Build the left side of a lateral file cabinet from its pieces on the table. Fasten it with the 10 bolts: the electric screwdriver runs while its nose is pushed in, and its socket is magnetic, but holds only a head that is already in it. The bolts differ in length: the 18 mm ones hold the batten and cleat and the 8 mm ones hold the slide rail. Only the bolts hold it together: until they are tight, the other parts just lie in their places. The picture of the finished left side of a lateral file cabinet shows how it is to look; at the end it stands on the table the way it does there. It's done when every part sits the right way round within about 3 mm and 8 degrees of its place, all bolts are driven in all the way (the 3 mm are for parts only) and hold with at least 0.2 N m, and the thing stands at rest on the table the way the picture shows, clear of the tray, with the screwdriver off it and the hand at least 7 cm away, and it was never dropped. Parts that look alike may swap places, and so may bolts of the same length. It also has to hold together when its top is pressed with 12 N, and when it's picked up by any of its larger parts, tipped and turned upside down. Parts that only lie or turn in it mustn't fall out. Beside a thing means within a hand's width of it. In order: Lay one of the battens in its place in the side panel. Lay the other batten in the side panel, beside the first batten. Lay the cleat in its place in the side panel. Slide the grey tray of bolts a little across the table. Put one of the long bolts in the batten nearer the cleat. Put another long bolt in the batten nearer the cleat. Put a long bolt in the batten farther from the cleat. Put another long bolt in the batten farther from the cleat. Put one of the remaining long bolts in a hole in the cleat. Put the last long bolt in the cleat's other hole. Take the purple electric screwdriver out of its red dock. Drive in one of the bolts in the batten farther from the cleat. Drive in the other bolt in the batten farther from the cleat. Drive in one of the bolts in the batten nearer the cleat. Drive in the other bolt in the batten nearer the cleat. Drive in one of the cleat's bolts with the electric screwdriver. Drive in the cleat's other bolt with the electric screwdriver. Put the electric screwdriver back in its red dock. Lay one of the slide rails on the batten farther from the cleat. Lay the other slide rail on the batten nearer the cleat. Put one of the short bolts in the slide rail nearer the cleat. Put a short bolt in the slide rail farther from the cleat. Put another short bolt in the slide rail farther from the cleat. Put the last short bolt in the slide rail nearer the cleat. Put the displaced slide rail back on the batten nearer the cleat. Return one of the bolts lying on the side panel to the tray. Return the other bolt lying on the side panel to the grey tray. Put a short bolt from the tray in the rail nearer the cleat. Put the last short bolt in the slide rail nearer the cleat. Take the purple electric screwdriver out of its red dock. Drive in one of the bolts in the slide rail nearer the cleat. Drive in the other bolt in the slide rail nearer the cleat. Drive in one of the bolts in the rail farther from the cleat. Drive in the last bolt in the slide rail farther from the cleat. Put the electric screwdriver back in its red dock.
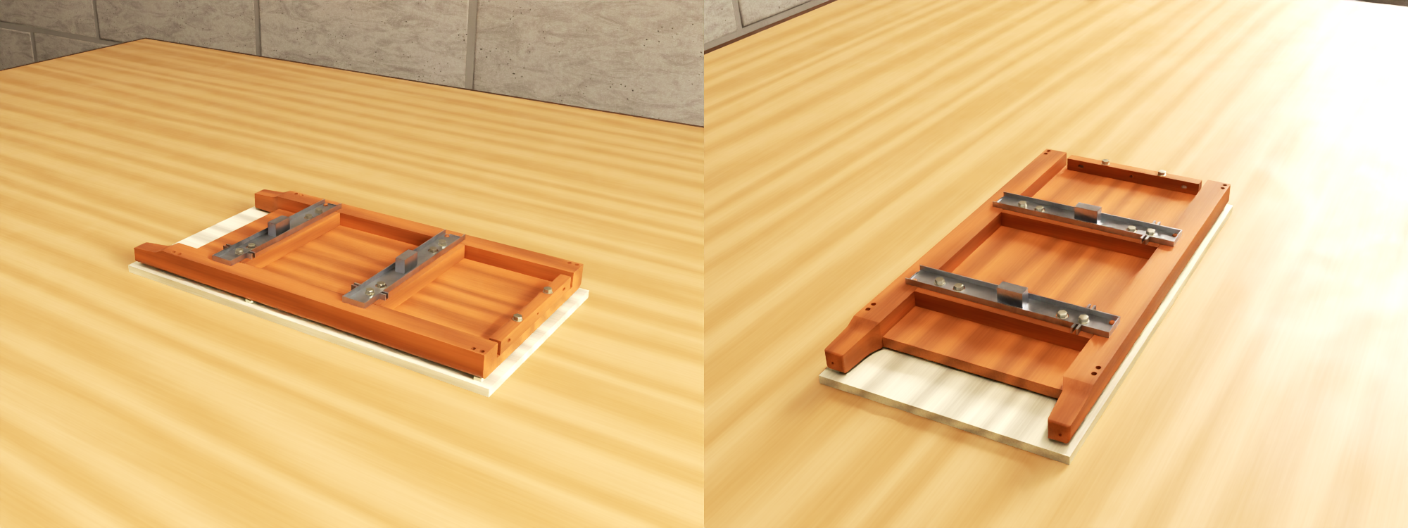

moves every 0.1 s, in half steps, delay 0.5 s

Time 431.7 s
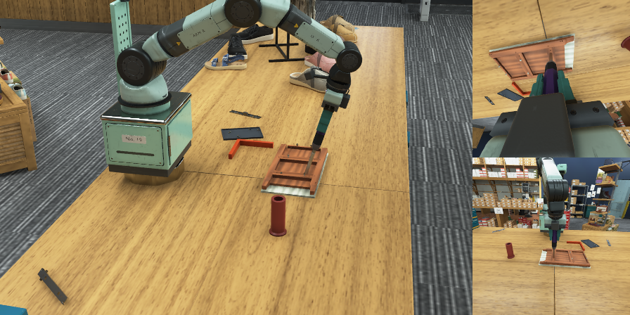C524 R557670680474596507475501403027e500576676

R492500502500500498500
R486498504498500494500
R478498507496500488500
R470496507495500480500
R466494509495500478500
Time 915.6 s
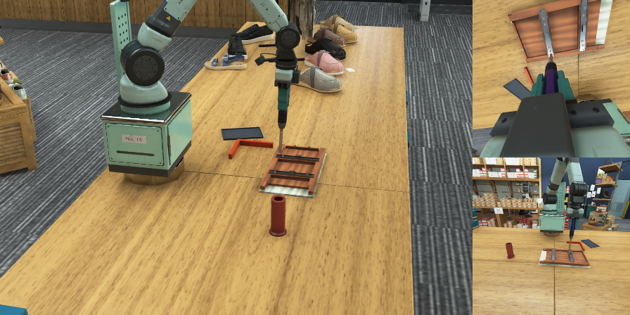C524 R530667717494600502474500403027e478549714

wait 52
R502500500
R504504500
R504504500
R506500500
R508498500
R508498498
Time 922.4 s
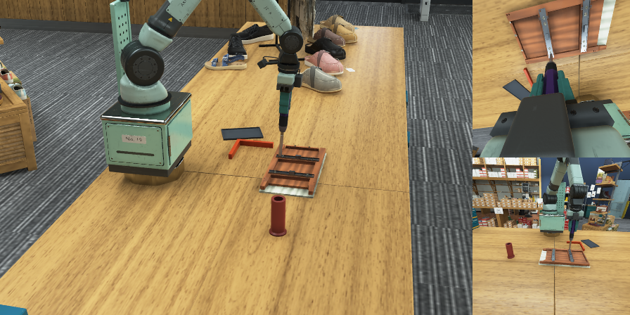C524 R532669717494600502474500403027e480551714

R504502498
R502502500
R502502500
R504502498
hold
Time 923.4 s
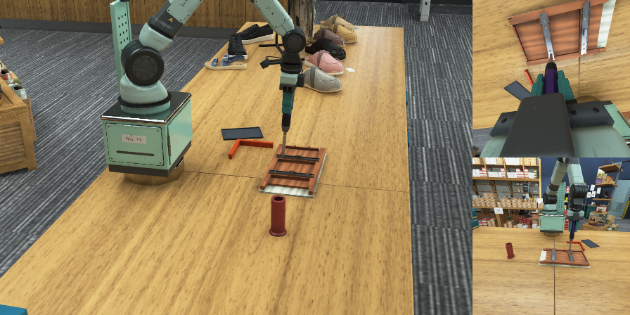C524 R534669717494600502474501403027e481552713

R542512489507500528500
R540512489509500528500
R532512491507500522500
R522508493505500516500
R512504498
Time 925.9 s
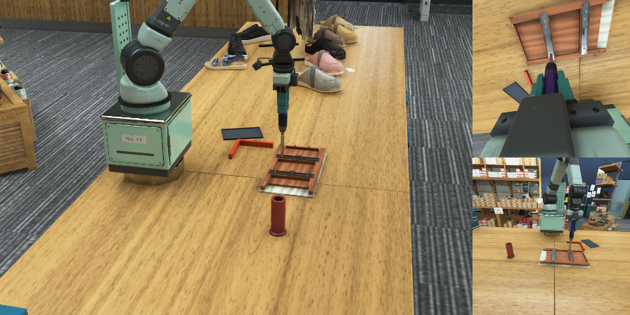C524 R531669717501600500475501403027e477549715

hold
R498508500
hold
hold
R498508500
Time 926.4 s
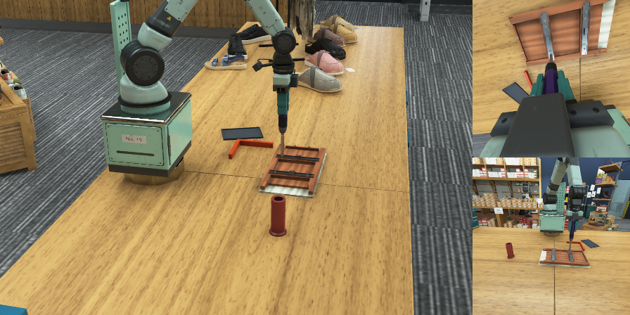C524 R531670717501600500475501403027e477549715

hold
hold
hold
R498508500
hold
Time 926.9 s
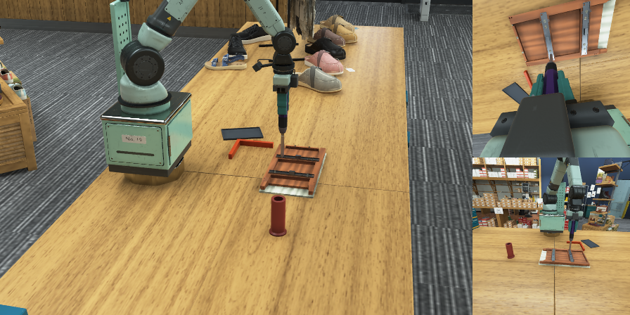C524 R531670717501600500475501403027e478549715

hold
R498508500
hold
hold
hold
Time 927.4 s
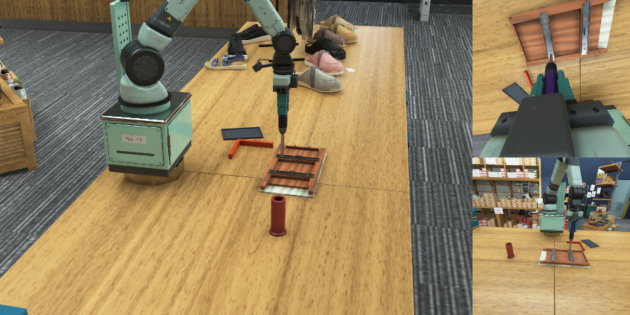C524 R531671717501600500475501403027e478549715

R498508500
hold
hold
hold
R498508500
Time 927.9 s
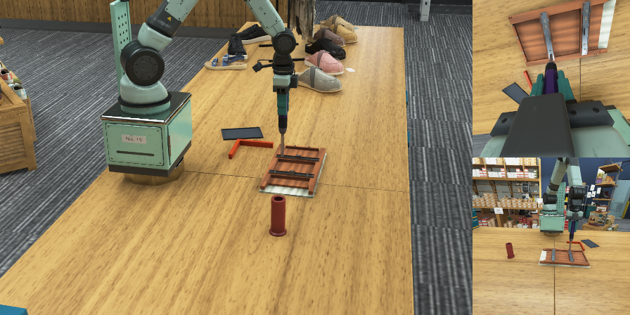C524 R531671718501600500475501403027e478549715

hold
hold
hold
R498508500
hold
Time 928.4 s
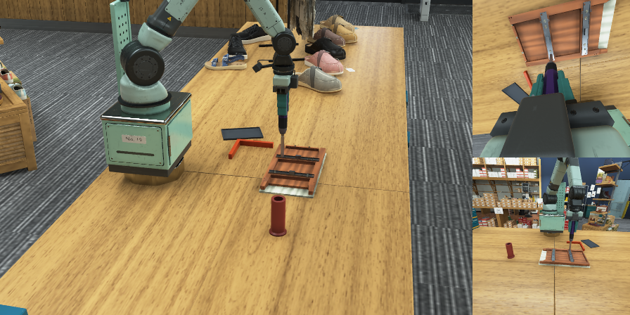C524 R531671718501600500475501403027e478550715

hold
hold
hold
hold
Re509504482
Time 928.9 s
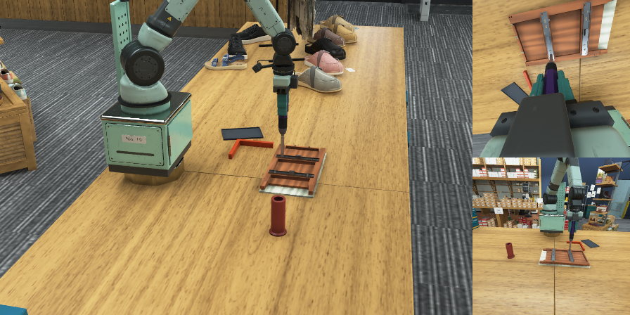C524 R531671717502600500475501403027e478550715

hold
hold
hold
hold
hold
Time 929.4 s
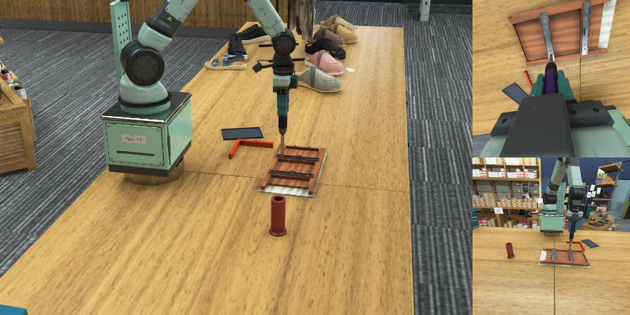C524 R531671718502600500475500403027e478550713

hold
hold
hold
hold
hold
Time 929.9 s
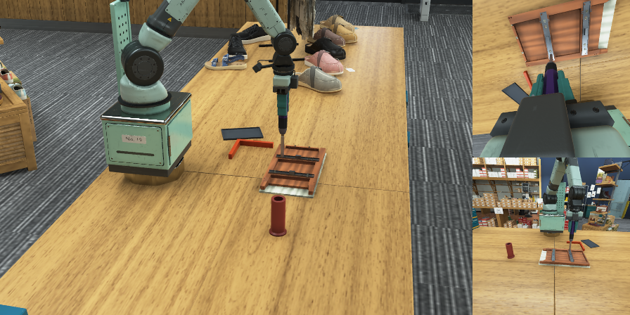C524 R531671717501600500475501403027e478549712

hold
hold
hold
hold
hold
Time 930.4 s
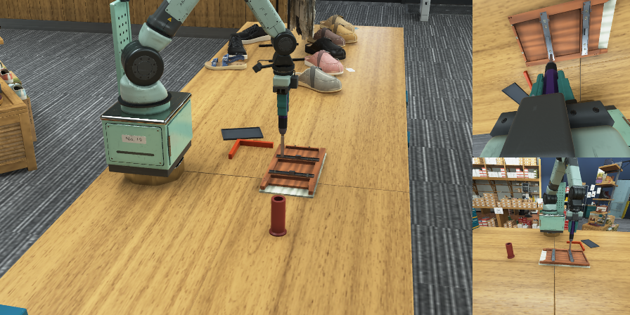C524 R531671717501600500475501403027e478549712

hold
hold
hold
hold
hold
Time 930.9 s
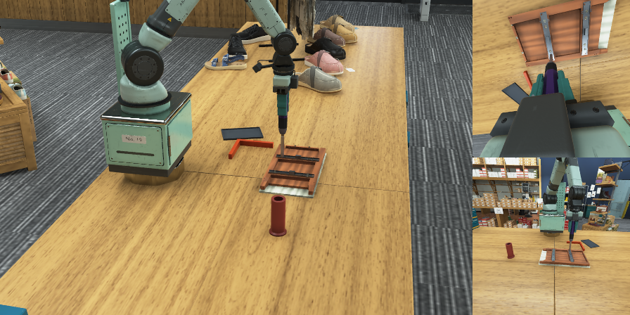C524 R531671717501600500475501403027e478549712

hold
hold
hold
hold
hold
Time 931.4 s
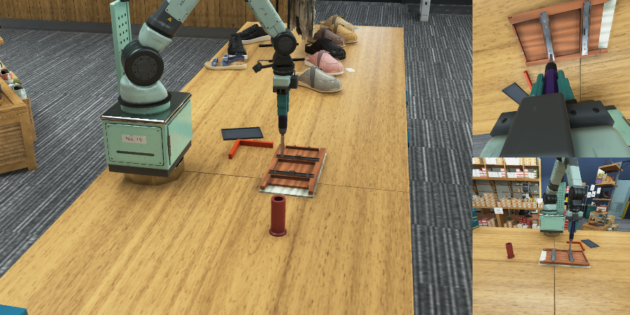C524 R531671717501600500475501403027e478549712

hold
hold
hold
hold
hold
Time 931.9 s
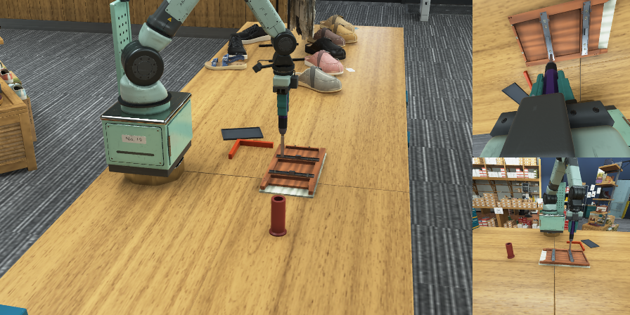C524 R531671717501600500475501403027e478549712

hold
hold
hold
hold
hold
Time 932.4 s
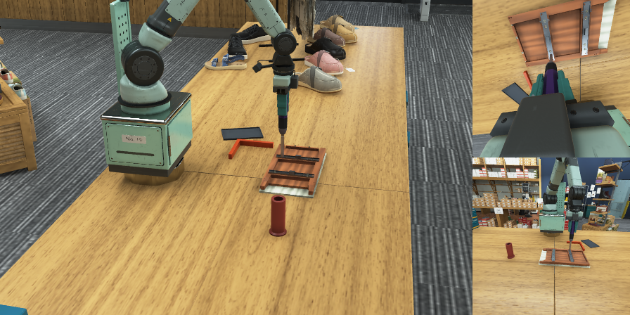C524 R531671717501600500475501403027e478549712

hold
hold
hold
hold
R502504498500500504500
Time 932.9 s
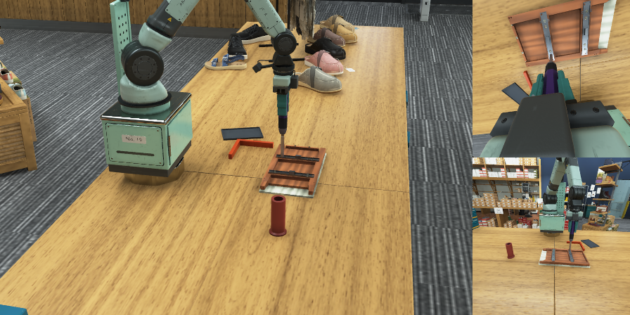C524 R531671717501600500475501403027e478549712

R508498496502500508500
R518498493504500514500
R528502493505502522500
R536506491505502526500
R542508489507500528500
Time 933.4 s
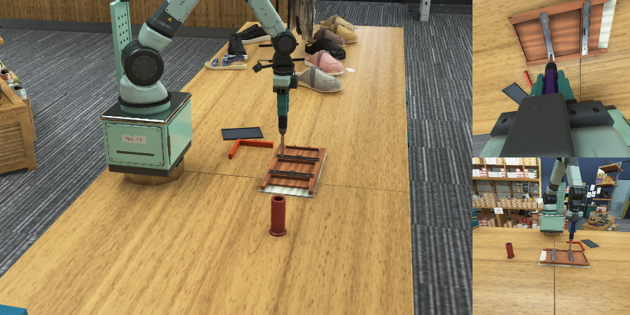C524 R531671717501600501475501403027e479550712

R542510489509500528500
R538510491507500526500
R530510493505500520500
R520506493504500512500
R510502496502500504500
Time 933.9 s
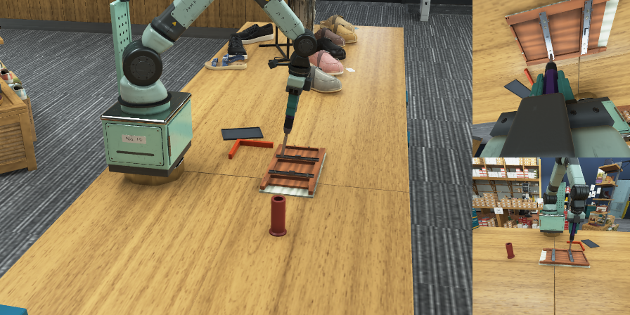C524 R539671715479598506474500403027e490560708

R506498500
R502490500
R496482500500500496500
R486476490498500492500
R471474477496500488500
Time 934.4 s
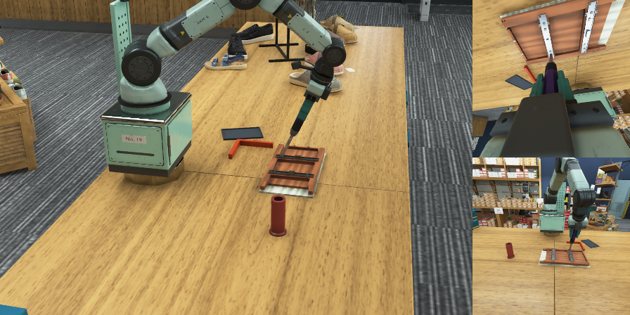C524 R546673713463592510474500403027e501572705

R457478457495500484500
R446484442495500480500
R442488434495500478500
R438488432493500478500
R444492438493500482500
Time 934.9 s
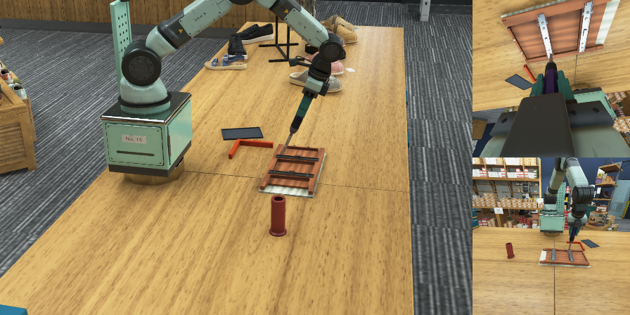C524 R543669711469595508474500403027e495565705

R450496446495500484500
R467502461496500488500
R483508481
R494510494
R498506500
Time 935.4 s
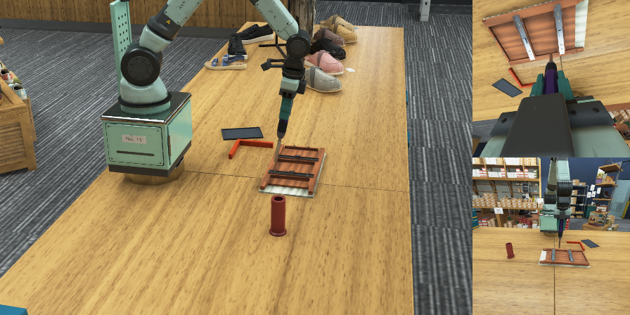C524 R527666694489599504474501403027e479548699

R500502500
hold
hold
hold
hold
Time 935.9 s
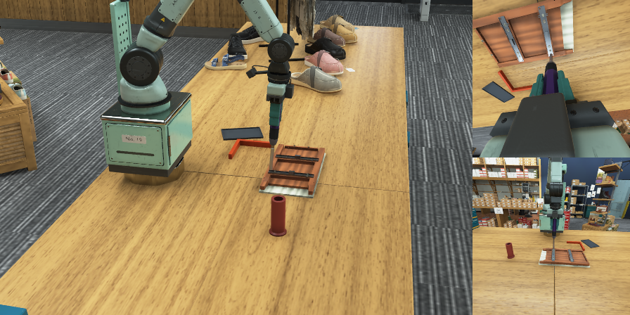C524 R522668688494600502474500403027e476546697

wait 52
R502502500
R504504500
R506504500
R508502498
R508500498
R506498498
hold
